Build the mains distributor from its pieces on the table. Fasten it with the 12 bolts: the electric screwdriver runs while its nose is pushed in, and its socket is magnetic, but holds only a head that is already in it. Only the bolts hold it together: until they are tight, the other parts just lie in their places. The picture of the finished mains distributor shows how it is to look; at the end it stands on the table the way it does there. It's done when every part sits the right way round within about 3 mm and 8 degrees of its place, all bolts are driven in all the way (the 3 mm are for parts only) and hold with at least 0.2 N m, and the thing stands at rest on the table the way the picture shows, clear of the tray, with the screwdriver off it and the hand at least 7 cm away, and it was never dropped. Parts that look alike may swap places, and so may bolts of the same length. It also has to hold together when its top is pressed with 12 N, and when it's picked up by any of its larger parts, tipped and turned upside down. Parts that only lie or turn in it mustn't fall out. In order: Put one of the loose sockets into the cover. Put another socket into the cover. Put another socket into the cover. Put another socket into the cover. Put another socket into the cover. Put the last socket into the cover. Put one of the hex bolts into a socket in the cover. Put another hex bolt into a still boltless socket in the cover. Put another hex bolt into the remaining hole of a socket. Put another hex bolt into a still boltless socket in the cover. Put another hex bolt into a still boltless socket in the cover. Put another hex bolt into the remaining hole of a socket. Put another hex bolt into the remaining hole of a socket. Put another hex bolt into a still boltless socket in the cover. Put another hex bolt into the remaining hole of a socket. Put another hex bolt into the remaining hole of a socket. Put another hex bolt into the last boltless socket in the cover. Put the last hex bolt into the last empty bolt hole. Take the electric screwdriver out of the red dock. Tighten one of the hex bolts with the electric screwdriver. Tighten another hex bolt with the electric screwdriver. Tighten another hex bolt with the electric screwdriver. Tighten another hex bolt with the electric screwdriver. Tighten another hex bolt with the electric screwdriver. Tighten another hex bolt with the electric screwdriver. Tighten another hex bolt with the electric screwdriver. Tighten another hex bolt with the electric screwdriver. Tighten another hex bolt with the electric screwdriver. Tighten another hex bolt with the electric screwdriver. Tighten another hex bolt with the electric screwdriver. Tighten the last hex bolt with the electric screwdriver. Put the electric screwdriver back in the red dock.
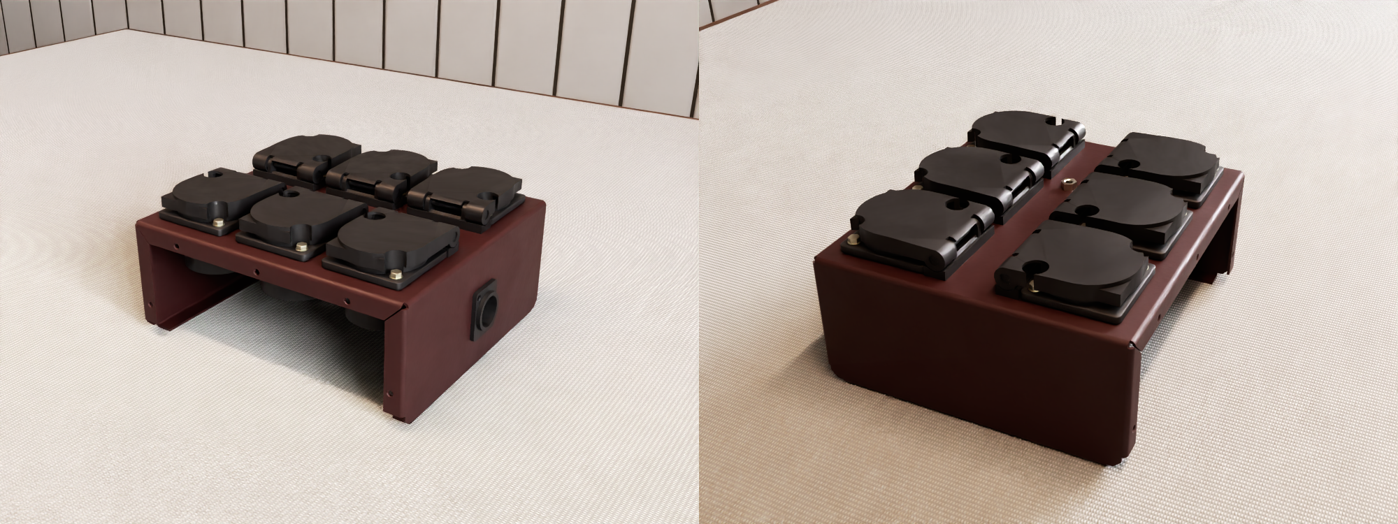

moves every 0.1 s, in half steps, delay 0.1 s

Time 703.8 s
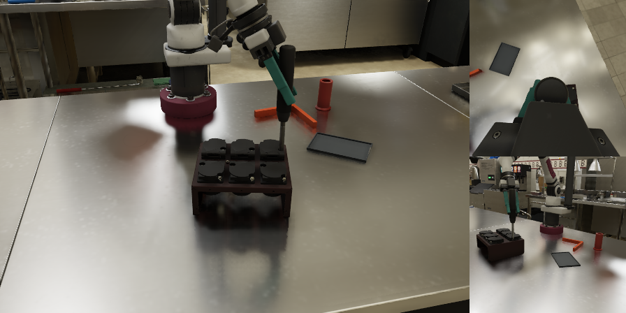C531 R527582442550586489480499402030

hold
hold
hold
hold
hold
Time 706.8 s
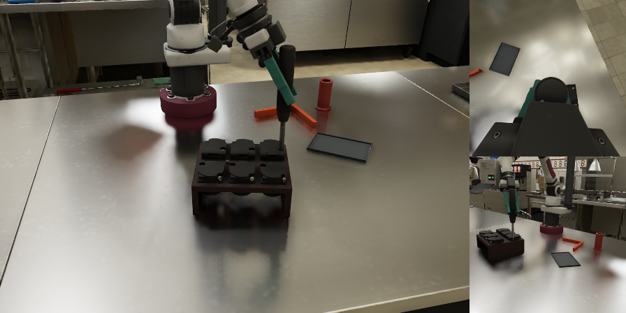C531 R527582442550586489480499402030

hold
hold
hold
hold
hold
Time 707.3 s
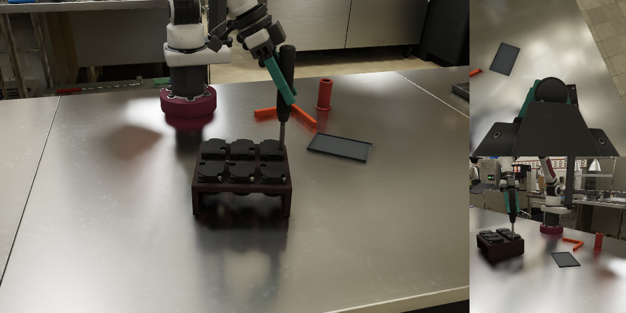C531 R527582442550586489480499402030

hold
hold
hold
R499502498500500503500
R499498498
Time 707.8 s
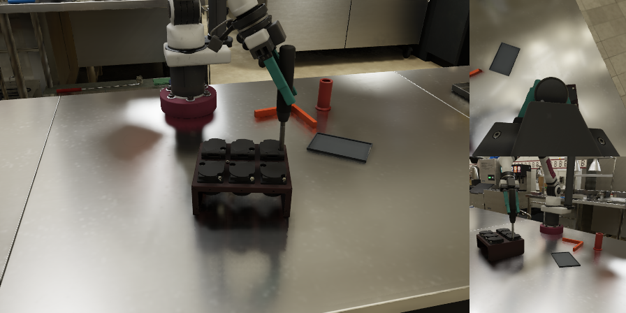C531 R527582442549586489480499402030

hold
R499500498
R496498498
hold
hold
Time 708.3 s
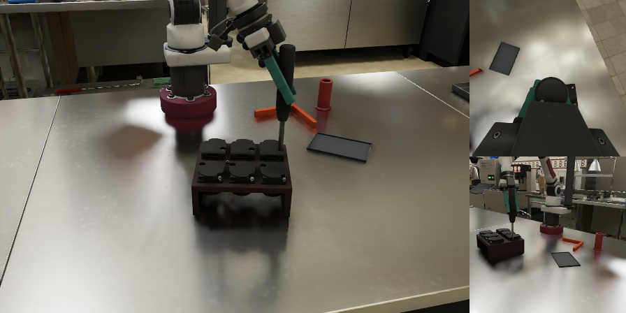C531 R527582442549587489480499402030

hold
hold
hold
hold
hold
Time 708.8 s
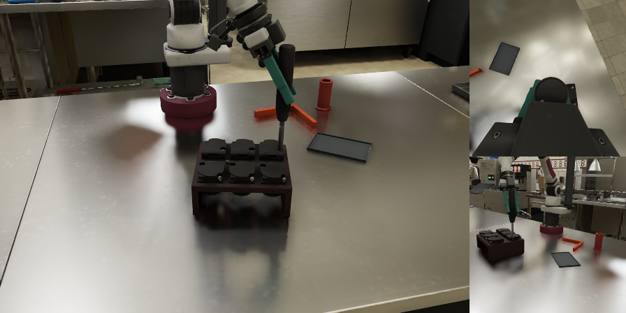C531 R527582442549587489480499402030

hold
hold
hold
hold
hold
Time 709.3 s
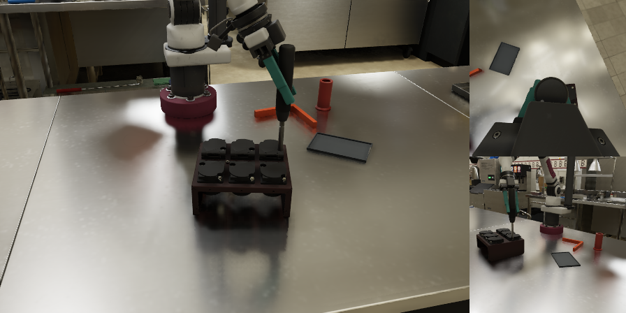C531 R527582442549587489480499402030

hold
hold
hold
hold
hold
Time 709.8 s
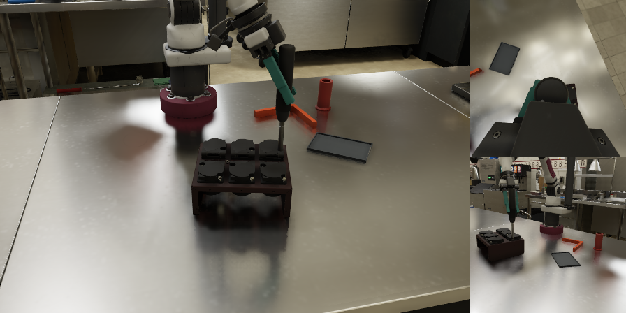C531 R527582442549587489480499402030

hold
hold
hold
hold
hold
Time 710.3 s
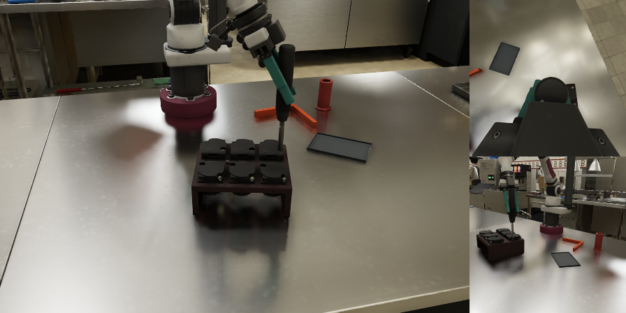C531 R527582441549587489480499402030

hold
hold
hold
hold
hold
hold
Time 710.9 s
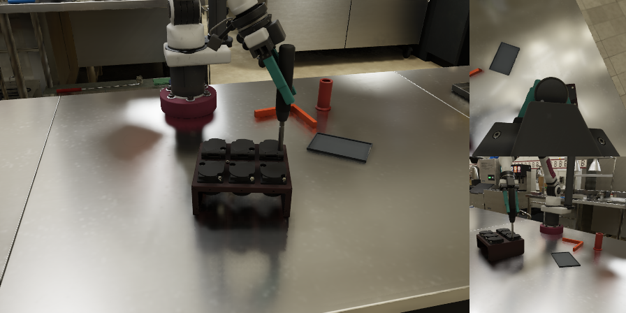C531 R527582441549587489480499402030

hold
hold
hold
hold
hold
hold
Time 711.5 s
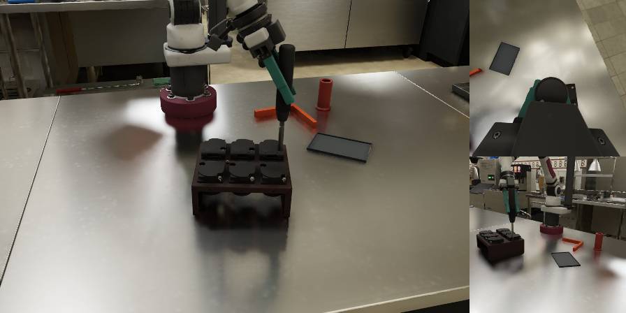C531 R527582441549587489480499402030

hold
hold
hold
hold
hold
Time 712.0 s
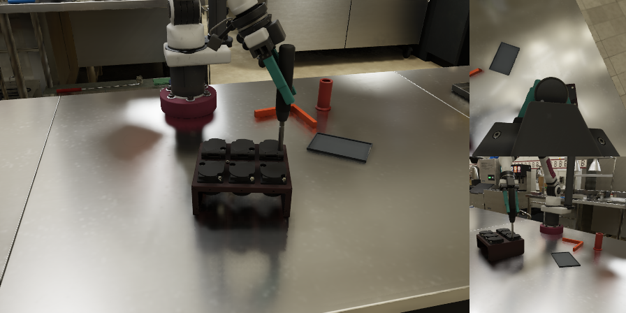C531 R527582441549587489480499402030

hold
hold
hold
hold
hold
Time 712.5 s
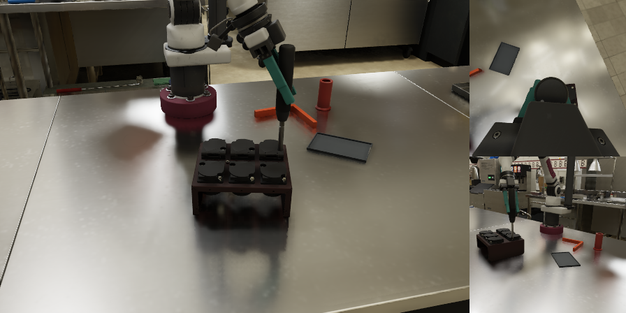C531 R527582441549587489480499402030

hold
hold
hold
hold
hold
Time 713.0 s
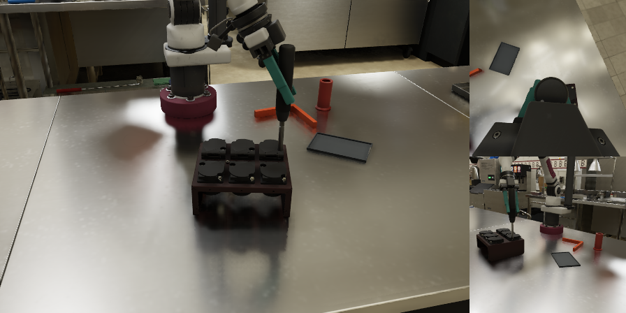C531 R527582441549587489480499402030

hold
hold
hold
hold
hold
hold
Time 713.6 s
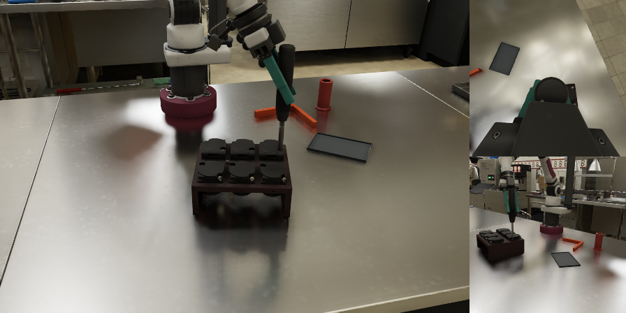C531 R527582441549587489480499402030

hold
hold
hold
hold
hold
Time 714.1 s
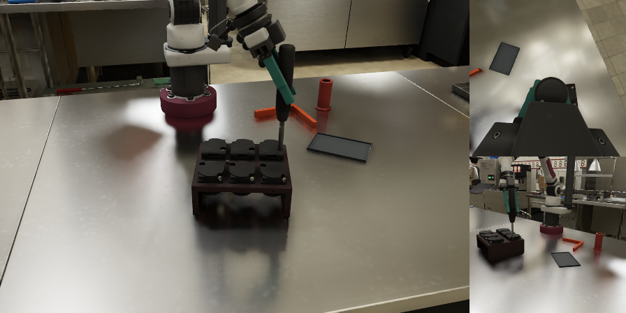C531 R527582441549587489480499402030

hold
hold
hold
hold
hold
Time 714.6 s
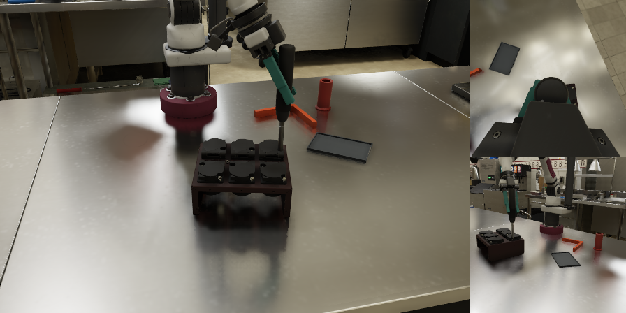C531 R527582441549587489480499402030

hold
hold
hold
hold
hold
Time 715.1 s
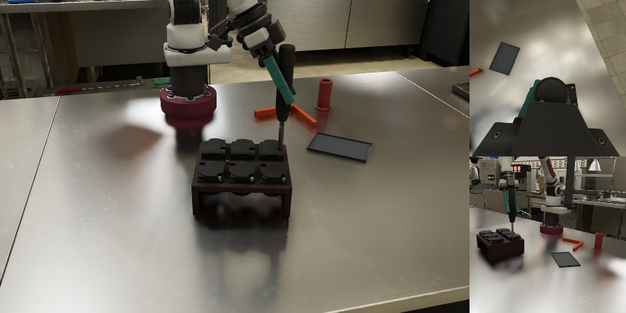C531 R527582441549587489480499402030

hold
hold
hold
hold
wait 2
R497498500
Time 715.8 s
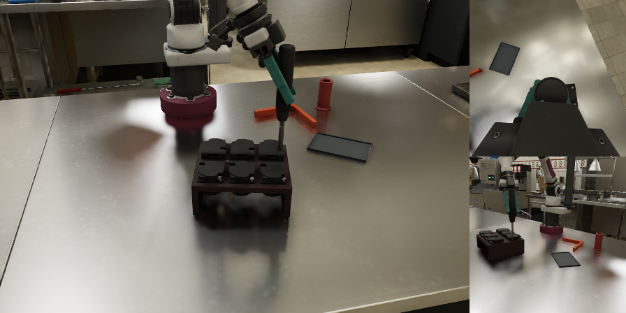C531 R527582441549587489480499402030

R498492501
R500488500
R503484500
R503486500
R500490500
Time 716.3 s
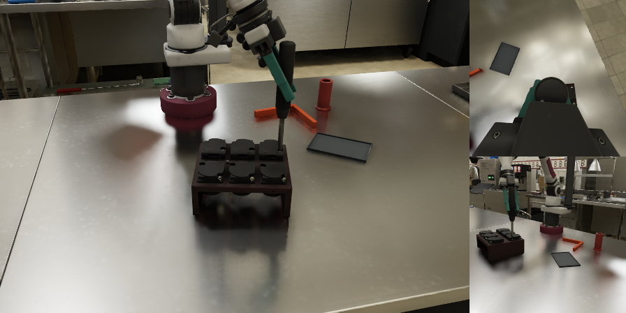C531 R527579442548587489480499402030

hold
R500498500
hold
hold
hold
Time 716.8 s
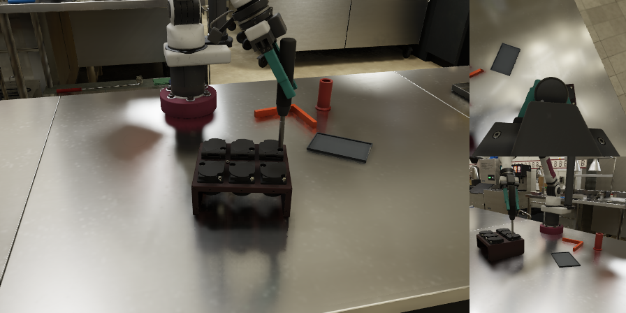C531 R527579442548587489480499402030

hold
hold
hold
hold
hold
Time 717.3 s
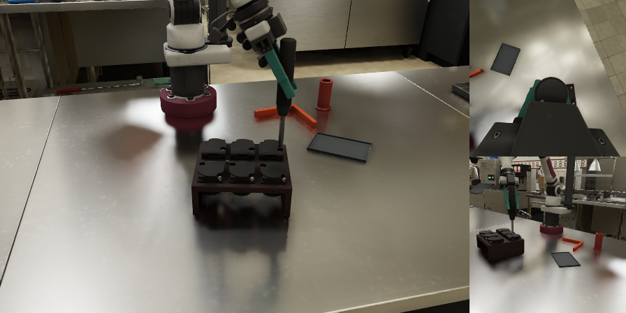C531 R527579442548587489480499402030

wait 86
R500500500
R503502500
R504504502
hold
hold
hold
hold
hold
hold
hold
hold
hold
hold
hold
hold
hold
hold
hold
hold
hold
hold
hold
hold
hold
hold
hold
hold
hold
hold
R499500498
R499502498
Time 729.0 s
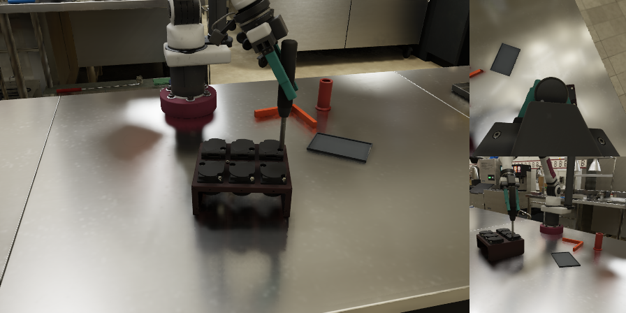C531 R528580442548587489480499402030

R497504500
R497506500
R497506500
R499506498
R500504500
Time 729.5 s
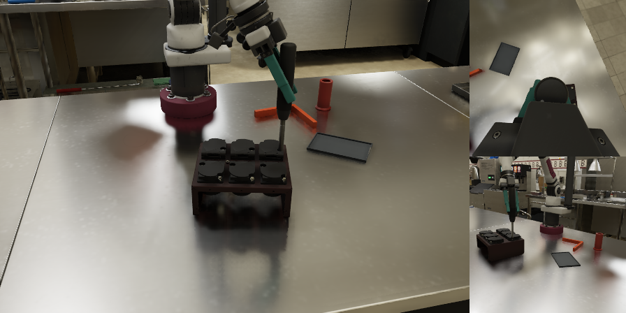C531 R527581441549587489480499402030

R498504501
R500504503
R504504505
R505506503
R505508503
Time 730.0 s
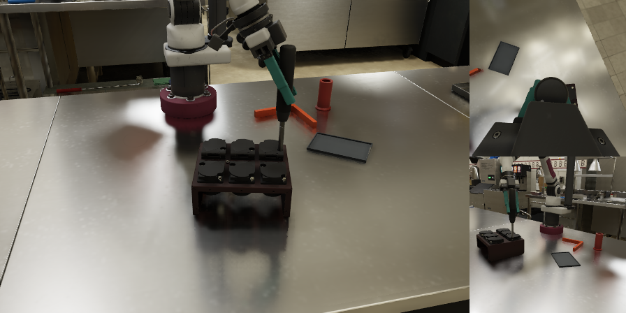C531 R527582442548587488480498402030

R503508503
R501510502
R500510500
hold
R500508500
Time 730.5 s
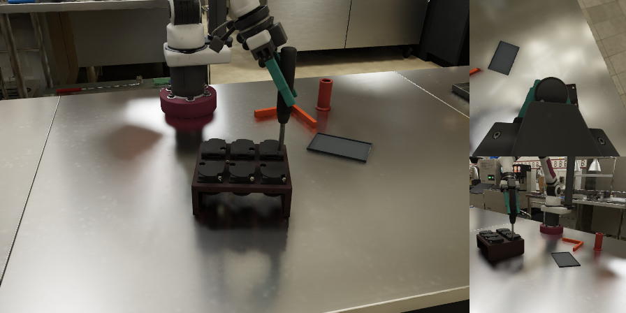C531 R527583442548587489480498402030

hold
hold
hold
hold
hold
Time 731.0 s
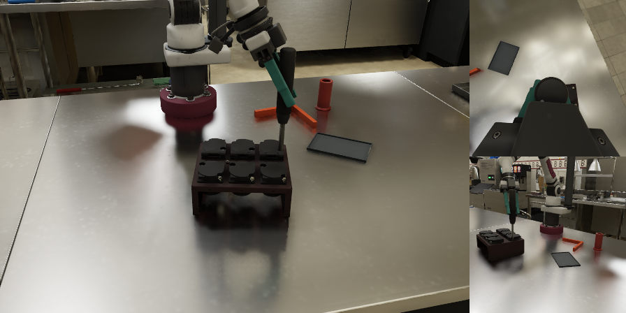C531 R527583442548587489480498402030

R502508499
hold
hold
R501506502
hold
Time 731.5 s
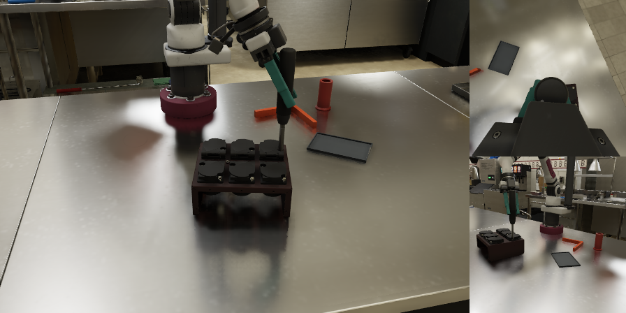C531 R527583442548587489480499402030

hold
hold
hold
R502508499
hold
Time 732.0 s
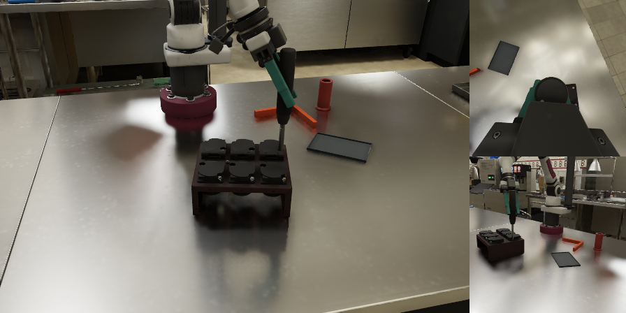C531 R527584442548587489480498402030

hold
hold
hold
R501506502
hold
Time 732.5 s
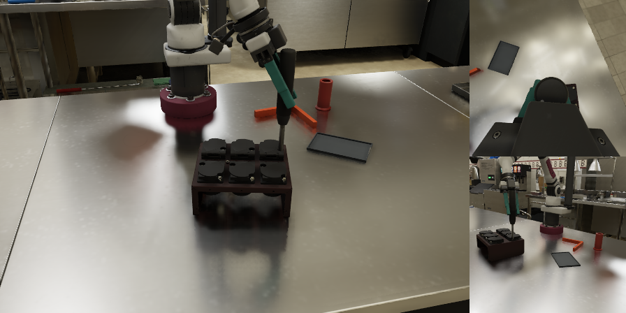C531 R527584442548587489480499402030

R503508500
hold
hold
hold
R500508500
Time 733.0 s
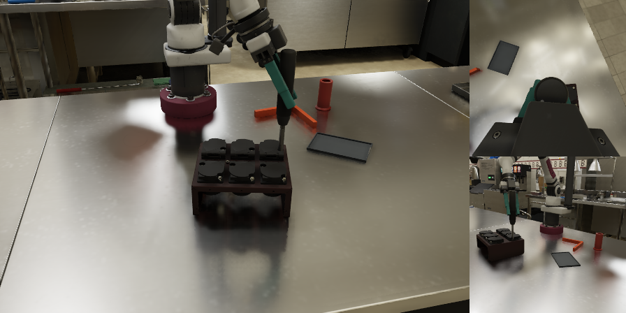C531 R527584442548587489480499402030

hold
hold
R502508499
hold
R500508500
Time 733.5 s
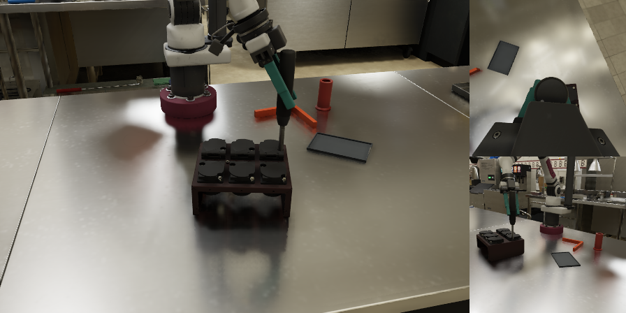C531 R527584442548587489480499402030

hold
hold
R501508502
hold
R503510500
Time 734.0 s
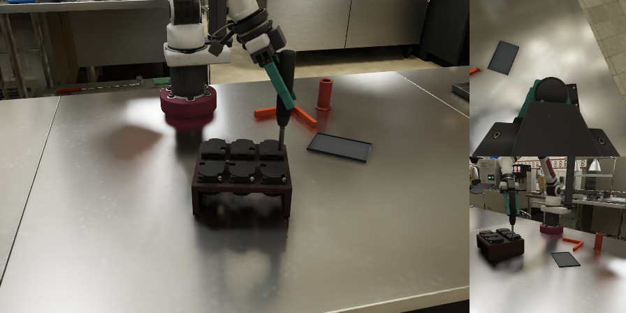C531 R527584442548587489480498402030

hold
R500498500500500500500
hold
hold
hold
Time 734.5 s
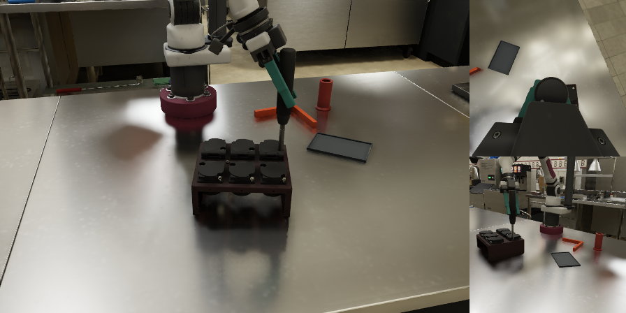C531 R527584442549587489481498402030

hold
hold
hold
hold
hold
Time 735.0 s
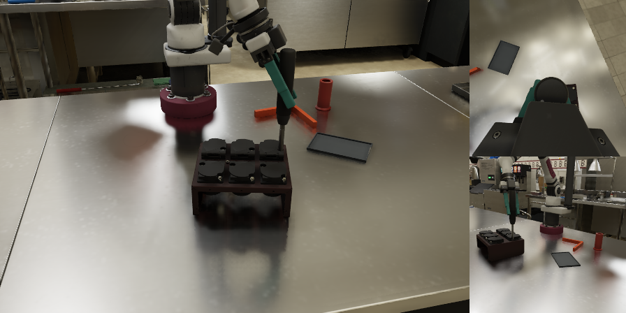C531 R527584442549587489481498402030

hold
hold
hold
hold
hold
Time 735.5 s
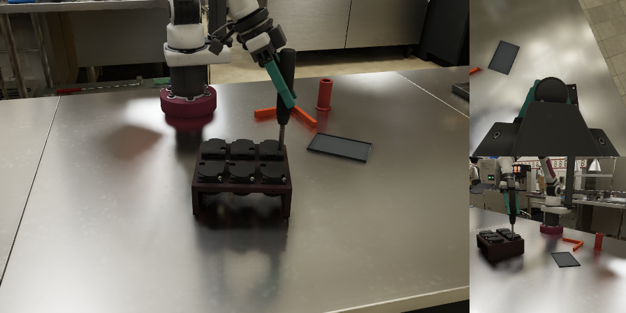C531 R527584442549587489481498402030

hold
hold
hold
hold
hold
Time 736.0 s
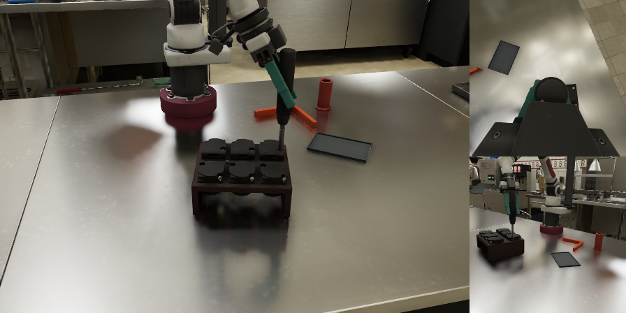C531 R527584442549587489481498402030

hold
hold
hold
hold
hold
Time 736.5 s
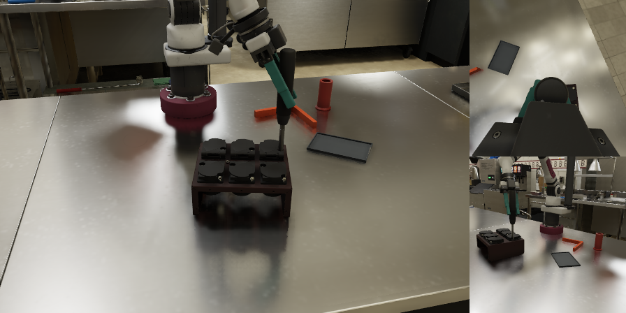C531 R527584442549587489481498402030

hold
hold
hold
hold
hold
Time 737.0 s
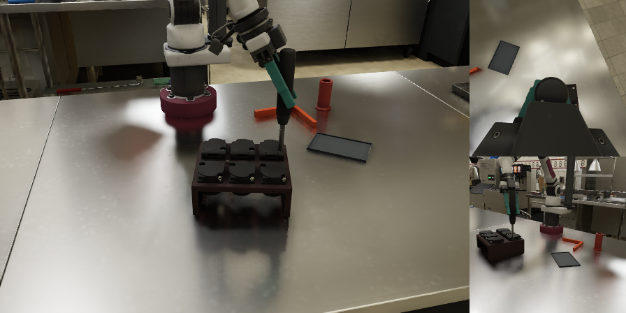C531 R527584442549587489481498402030

hold
hold
hold
hold
hold
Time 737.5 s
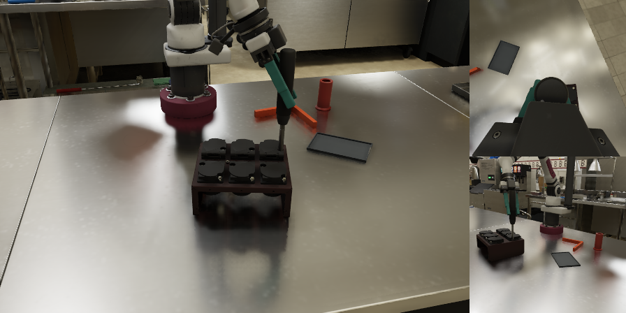C531 R527584442549587489481498402030

hold
hold
hold
hold
hold
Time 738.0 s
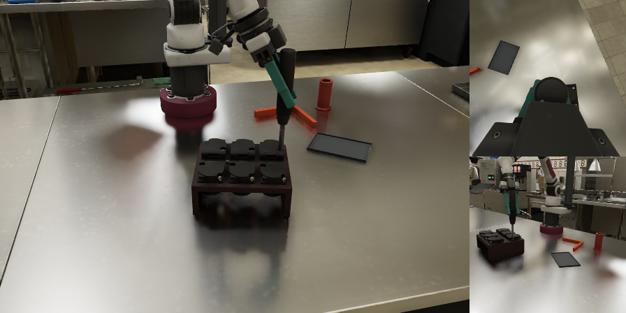C531 R527584442549587489481498402030

hold
hold
hold
hold
hold
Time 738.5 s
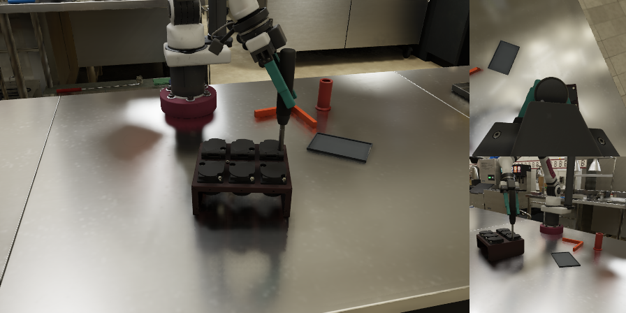C531 R527584442549587489481498402030

hold
hold
hold
hold
hold
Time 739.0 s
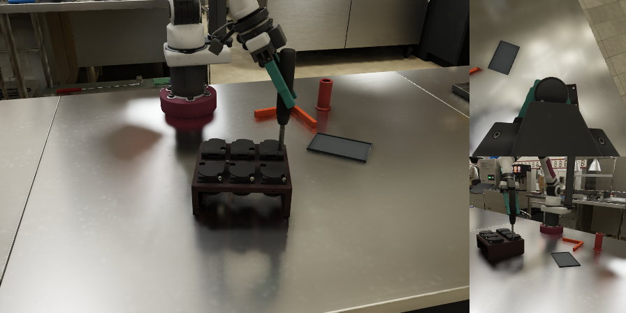C531 R527584442549587489481498402030

hold
hold
hold
hold
hold
